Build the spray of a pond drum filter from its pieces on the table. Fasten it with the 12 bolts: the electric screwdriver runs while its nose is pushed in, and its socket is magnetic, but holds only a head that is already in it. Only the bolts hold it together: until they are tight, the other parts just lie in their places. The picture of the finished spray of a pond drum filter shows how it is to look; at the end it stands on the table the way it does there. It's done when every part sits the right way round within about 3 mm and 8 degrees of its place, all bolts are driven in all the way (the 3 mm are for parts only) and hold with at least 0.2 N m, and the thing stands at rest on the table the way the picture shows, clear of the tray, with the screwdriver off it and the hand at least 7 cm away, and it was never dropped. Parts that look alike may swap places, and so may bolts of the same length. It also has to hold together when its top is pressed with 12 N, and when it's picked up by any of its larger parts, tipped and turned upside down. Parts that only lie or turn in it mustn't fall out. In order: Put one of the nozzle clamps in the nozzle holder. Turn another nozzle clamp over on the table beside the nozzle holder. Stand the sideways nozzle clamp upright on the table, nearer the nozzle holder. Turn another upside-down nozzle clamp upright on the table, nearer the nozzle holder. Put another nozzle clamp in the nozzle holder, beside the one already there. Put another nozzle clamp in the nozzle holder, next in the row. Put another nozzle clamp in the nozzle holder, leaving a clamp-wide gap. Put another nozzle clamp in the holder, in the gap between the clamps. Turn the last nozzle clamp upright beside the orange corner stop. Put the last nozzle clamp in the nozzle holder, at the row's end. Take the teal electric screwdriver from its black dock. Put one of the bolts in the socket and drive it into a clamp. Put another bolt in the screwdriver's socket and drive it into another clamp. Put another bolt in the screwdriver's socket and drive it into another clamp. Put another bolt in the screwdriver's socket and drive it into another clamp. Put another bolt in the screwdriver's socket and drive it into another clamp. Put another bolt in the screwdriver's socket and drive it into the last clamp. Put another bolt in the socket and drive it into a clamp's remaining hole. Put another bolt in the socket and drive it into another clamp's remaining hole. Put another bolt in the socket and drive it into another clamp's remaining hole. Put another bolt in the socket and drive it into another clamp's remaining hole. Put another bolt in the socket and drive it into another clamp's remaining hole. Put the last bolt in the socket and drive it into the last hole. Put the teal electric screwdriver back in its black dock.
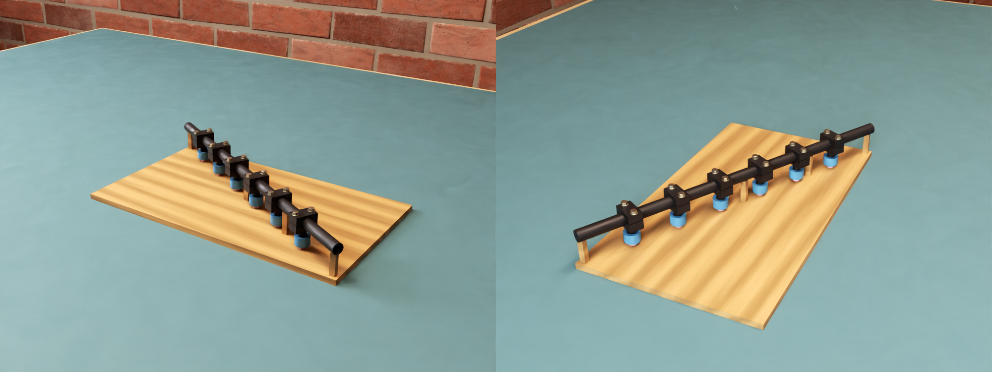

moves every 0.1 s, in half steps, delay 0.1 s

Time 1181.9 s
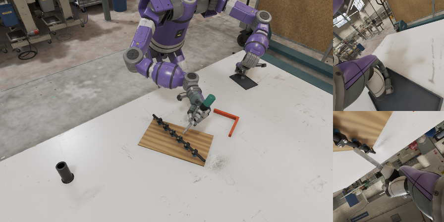C544 R527655405457481412579539453000t535564603i521538568m505537567r491535561e464642491 L618706547500600503500503400000t518462604i519444606m507456571r490460563e639633583

Ri501508489 Lt500498500i500502500m500500497r500500497
Lm500500497r500499497
Li500501500m500500497r500499497
Lt499504502i499497502m500500503r500501506
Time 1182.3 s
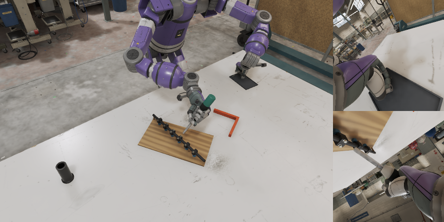C544 R527655405457481412579539453000t535564603i520538568m505537567r491535561e464642491 L618705547500600503500503400000t518460604i519446605m507456567r490459559e639632583

Lr500500507
Ri500509489m501508493 L500502500t500502502i500498502m499500508r500500507e501492496
Lt500497499i500503499m499500504r500500502
Lt501494498i501505498m500500499r500500497
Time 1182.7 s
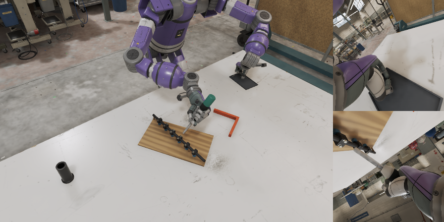C544 R527655405457481412579539453000t535564603i520538568m506537567r491535561e464642491 L618705547500600503500503400000t517463606i519443607m506457571r490459565e639632582

Li501505498r500500497
Lm500500497r500500497
Lt500496498m500500497r500500497
Rm500508494 Li500503498m500500497
